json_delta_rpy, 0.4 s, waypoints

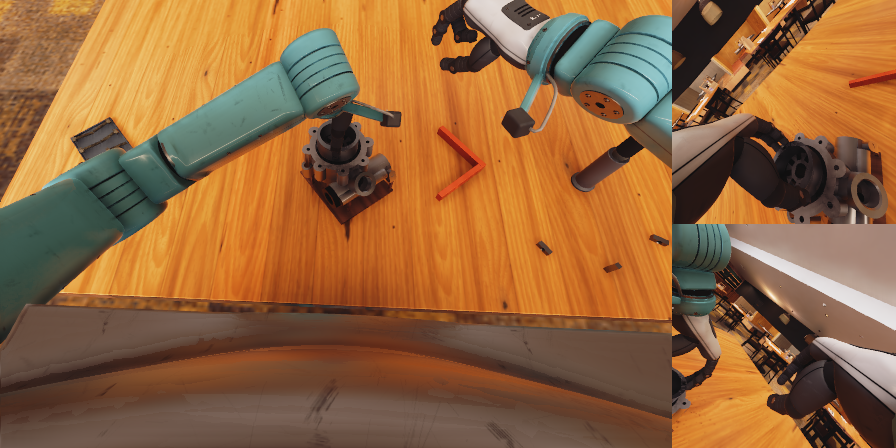R 529 -129 282, 47 33 -82, 67 47 57, 9, tips 15 30 124, 15 63 125, 6 44 74. L 492 14 145, -6 2 -100, -100 5 6, 67, tips 15 -6 124, 24 -88 125, 6 -88 125. Base. Head 3 66. Camera 122 3 593, 40 2 -92, 4 -100 0

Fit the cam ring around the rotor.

{"right": {"position": {"x": -0.2, "y": 0.0, "z": 0.1}, "thumb": {"thumb_x": -0.1, "thumb_y": 0.0, "thumb_z": 0.0}, "middle": {"middle_x": 0.0, "middle_y": 0.0, "middle_z": -0.6}}, "left": {"position": {"x": -3.3, "y": 0.4, "z": -3.7}, "rotation": {"roll": -0.4, "pitch": -2.9, "yaw": 0.1}, "grip": 0.55, "thumb": {"thumb_x": 1.7, "thumb_y": -28.8, "thumb_z": -3.8}, "index": {"index_x": -2.0, "index_y": 14.9, "index_z": -0.1}, "middle": {"middle_x": -0.1, "middle_y": 14.0, "middle_z": -2.0}}}
